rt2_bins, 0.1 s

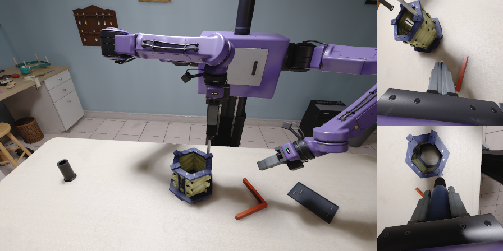R 367 -91 308, 0 2 -100, -100 -7 0, 34. L 418 96 164, -10 -69 -72, -50 66 -56, 2. Base. Camera 889 -95 620, -82 -12 -56, -15 99 1

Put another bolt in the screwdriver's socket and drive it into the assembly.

0 128 128 128 128 128 128 188 127 112 131 120 148 138 246 128 128 128
